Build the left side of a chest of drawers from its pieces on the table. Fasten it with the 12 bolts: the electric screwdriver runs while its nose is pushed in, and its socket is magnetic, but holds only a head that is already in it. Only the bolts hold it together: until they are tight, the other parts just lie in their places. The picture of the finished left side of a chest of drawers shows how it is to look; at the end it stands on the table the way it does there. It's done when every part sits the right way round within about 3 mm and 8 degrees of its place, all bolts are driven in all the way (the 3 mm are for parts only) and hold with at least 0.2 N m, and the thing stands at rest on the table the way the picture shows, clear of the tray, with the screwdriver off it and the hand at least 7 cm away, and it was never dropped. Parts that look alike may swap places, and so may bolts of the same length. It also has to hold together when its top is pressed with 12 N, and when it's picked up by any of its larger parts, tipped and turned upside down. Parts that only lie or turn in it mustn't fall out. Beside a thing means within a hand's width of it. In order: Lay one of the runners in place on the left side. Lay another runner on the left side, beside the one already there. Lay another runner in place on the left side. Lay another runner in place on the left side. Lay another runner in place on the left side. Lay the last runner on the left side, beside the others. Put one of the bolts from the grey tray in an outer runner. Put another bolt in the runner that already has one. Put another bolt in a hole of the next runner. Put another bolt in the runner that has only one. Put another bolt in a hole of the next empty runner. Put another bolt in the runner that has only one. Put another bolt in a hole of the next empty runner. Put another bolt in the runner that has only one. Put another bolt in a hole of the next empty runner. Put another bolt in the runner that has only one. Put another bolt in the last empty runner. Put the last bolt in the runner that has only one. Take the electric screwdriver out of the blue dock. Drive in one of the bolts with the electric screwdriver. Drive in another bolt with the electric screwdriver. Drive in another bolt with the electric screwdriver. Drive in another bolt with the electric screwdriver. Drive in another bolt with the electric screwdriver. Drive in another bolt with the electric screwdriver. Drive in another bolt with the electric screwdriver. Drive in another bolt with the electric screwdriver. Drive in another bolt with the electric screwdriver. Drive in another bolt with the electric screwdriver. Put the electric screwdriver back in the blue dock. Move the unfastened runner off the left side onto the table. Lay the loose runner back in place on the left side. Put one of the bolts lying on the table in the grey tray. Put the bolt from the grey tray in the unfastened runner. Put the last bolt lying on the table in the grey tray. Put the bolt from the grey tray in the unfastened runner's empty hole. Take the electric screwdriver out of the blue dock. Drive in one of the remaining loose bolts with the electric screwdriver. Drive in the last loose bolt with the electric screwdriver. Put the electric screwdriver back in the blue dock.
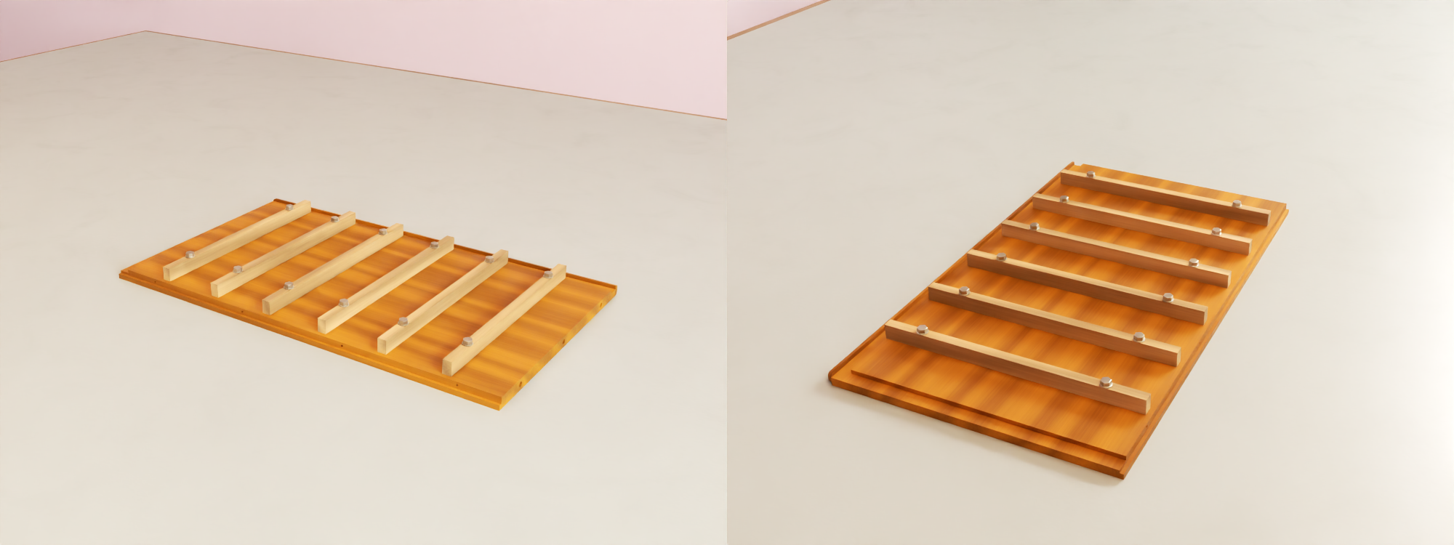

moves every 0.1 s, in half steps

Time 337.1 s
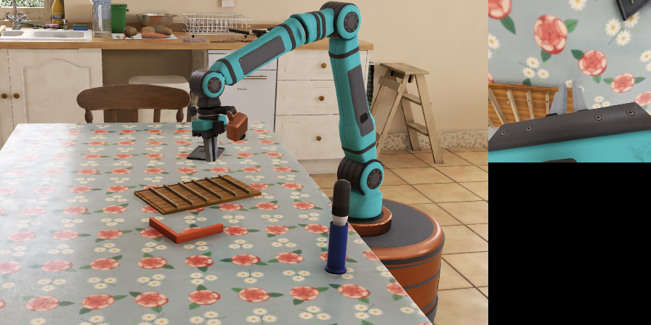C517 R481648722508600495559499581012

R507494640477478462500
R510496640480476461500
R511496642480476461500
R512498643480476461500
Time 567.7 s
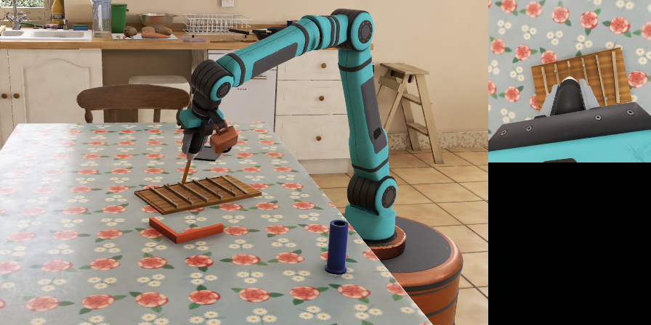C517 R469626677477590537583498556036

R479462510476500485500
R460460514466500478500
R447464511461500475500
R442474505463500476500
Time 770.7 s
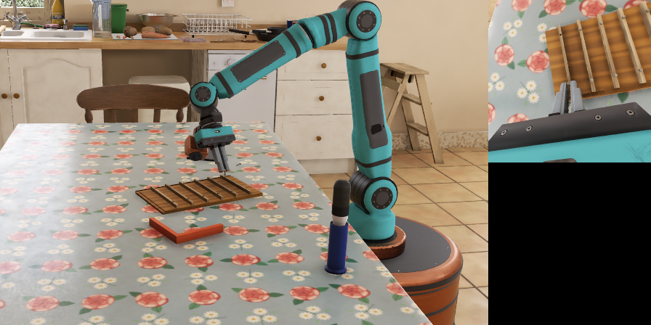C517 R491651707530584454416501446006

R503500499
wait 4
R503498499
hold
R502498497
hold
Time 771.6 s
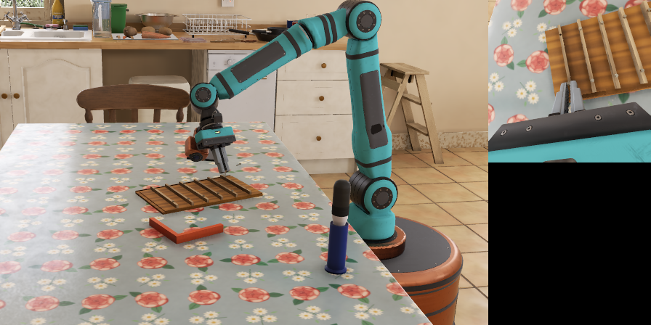C517 R491651706530584454416501446006

R501498498
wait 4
R503498502
hold
hold
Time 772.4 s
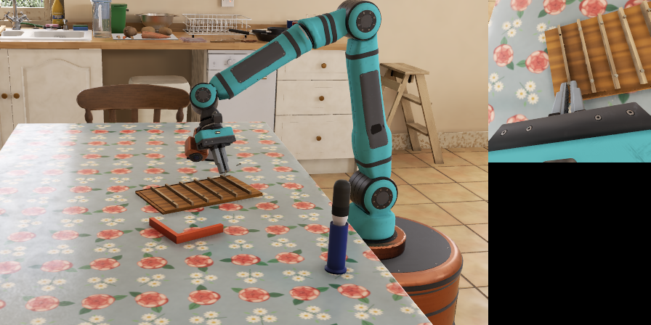C517 R491651706530584454416501446006

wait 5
R503500499
R503504499
R503508499
hold
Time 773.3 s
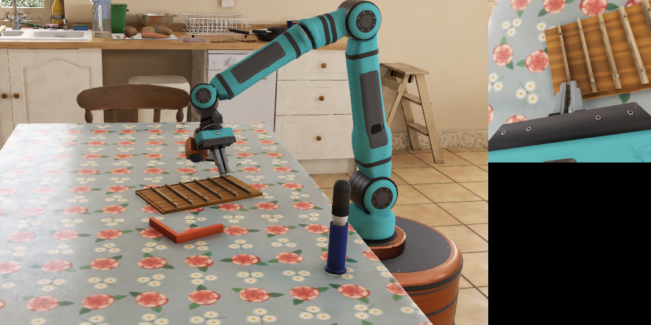C517 R491652706530584454416501446006

hold
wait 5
R504498500
hold
R504498500499500502506
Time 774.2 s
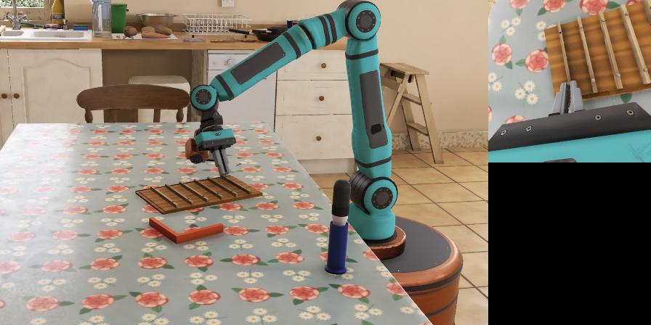C517 R492653707530584454416501446006

hold
hold
hold
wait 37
R503486499
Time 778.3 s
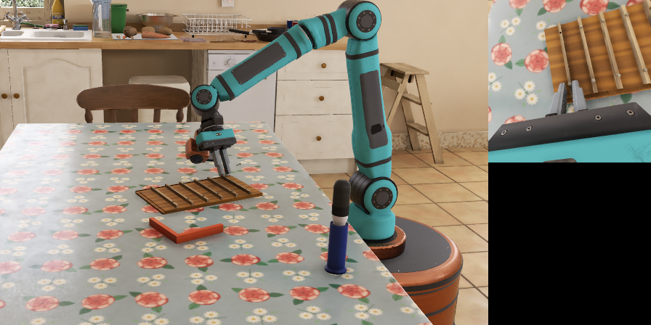C517 R492653707530584454416500446012

R504468500500500500503
R505448510502510501500
R506436528507524504505
R509444549511542505500
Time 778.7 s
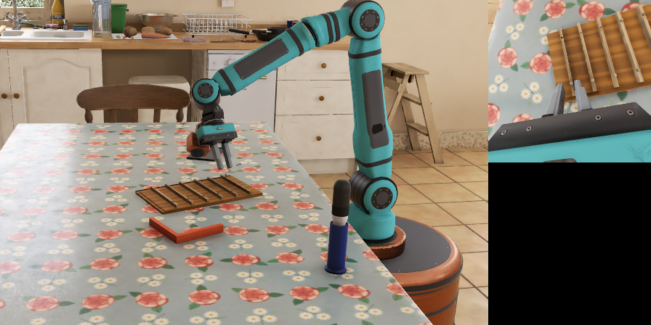C517 R492647708527584454414500449020

R514466566516556508504
R518488576519564507500
R522502581520568506505
R521506585521570504500
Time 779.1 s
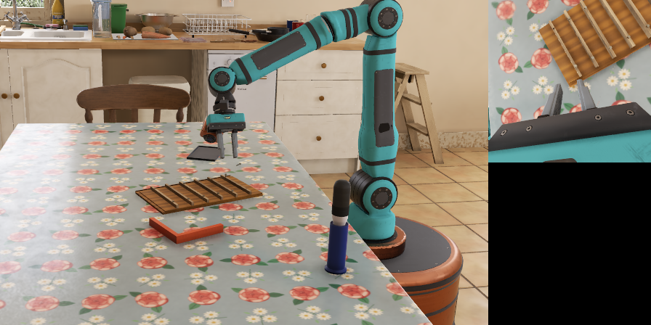C517 R494643717512589455403501475029

R522506588522570502505
R524506589523570501500
R525504590523570498504
R527506591521572497500
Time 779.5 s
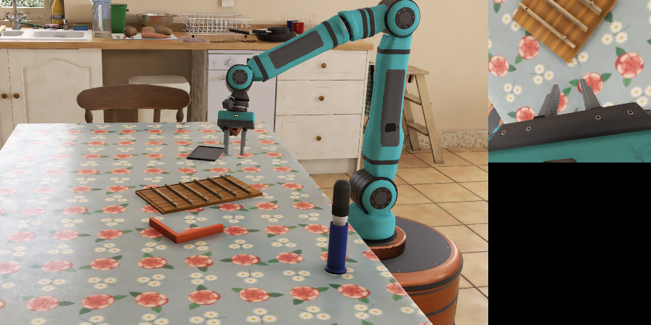C517 R497645730496593464401501513038

R527506591522572495504
R527508587520568494500
R523506582520562491500
R521506571515554491500
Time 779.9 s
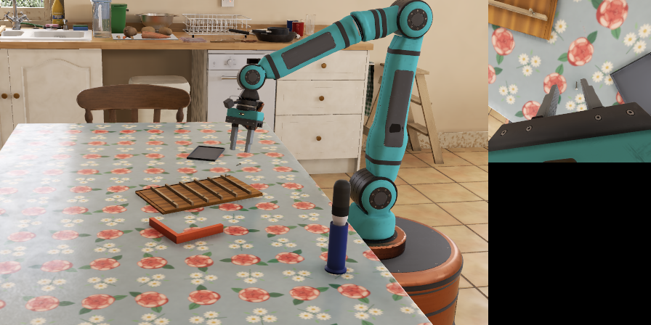C517 R501646744488597478413501549042

R518504557513544491500
R514504538509530494500
R509500520505516496505
hold
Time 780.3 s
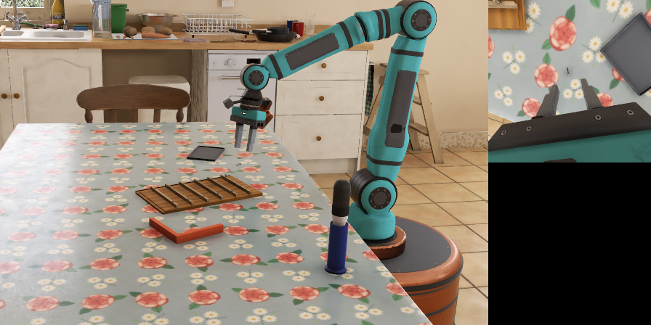C517 R504647753488598487427500569047

R502498501500502500497
R502498501
hold
hold
hold
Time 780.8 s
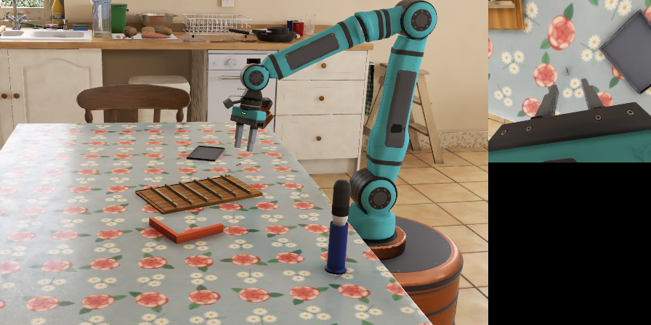C517 R504647754488598487428500569044

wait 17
R502490501
R502470501
R502450501500494500503
R502436501503480499500
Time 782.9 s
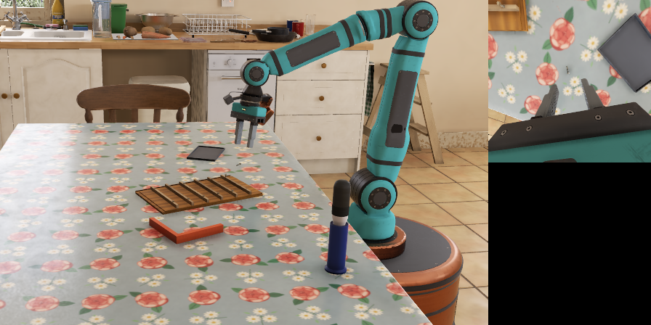C517 R504644754488598487428500569044

R502440501503462499497
R501462498503446499497
R502486497502436497500
R502504497504430498497
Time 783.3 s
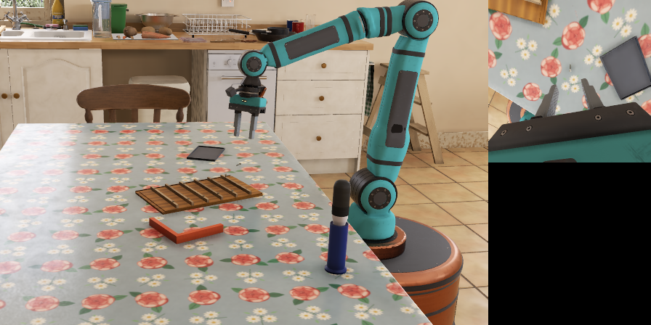C517 R504637753493599486411500545044

R502510497504428498500
R502512497504426500500
R502512497503426499497
R502512497504428500500
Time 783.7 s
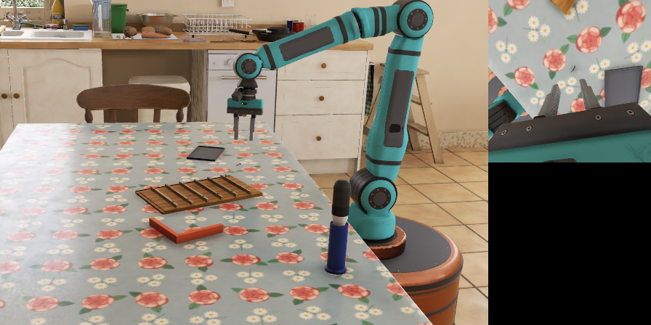C517 R505639752499599486400500506038

R502512497504428500497
R502510497504428500500
R501510498503428502497
R501510498502428501500
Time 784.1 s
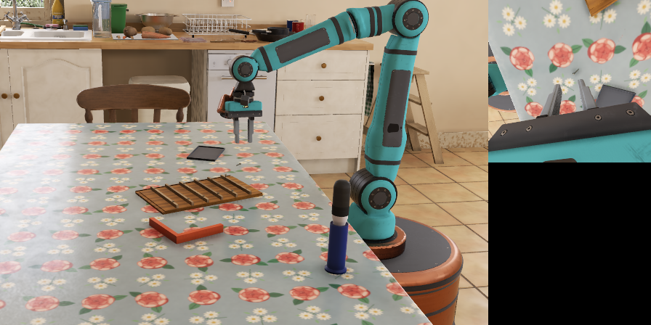C517 R505641752504599489405500467032

R501510498503428502497
R501512498503428502500
R499510497503428502500
R499510497503426502500
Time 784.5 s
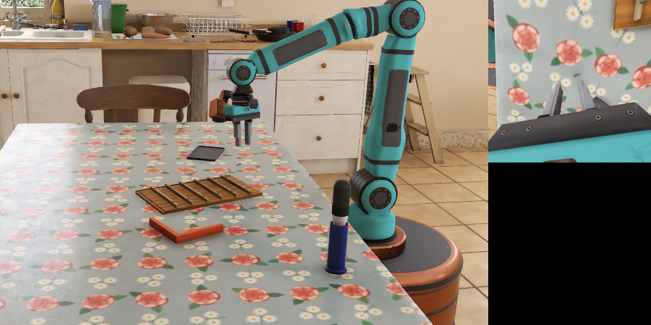C517 R505643752507600493426500433029

R498510499502426504497
R498510499502426504500
R498510499502428504497
R498510499502428504500
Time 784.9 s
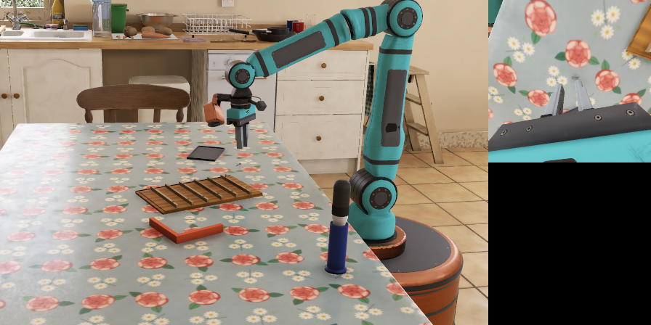C517 R504645751507600497458500409023

R498512499500428504500
R498512499500428504500
R498510499500428504497
R498510499500428504500
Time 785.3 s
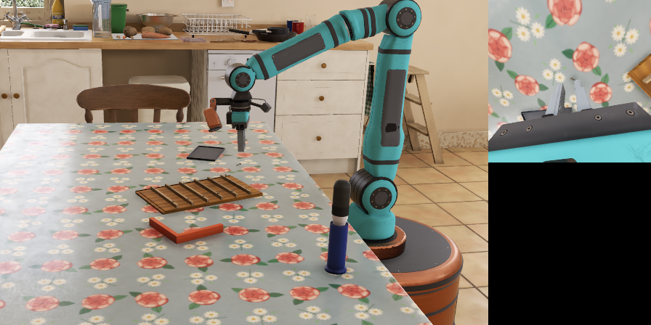C517 R504647751505600499496500400020

R498510499500428504497
R499510497500428504500
R499510497500428504500
R499510494498428503500
